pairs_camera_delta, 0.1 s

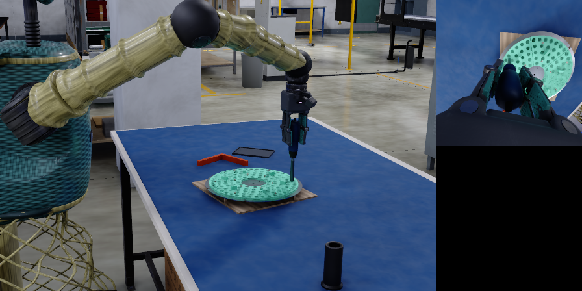R 237 -25 1793, -1 96 28, -96 7 -27, 34. Base. Camera 646, 0 -96 -27

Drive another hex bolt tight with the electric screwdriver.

position x=+0 y=+3 z=+1 grip=-10
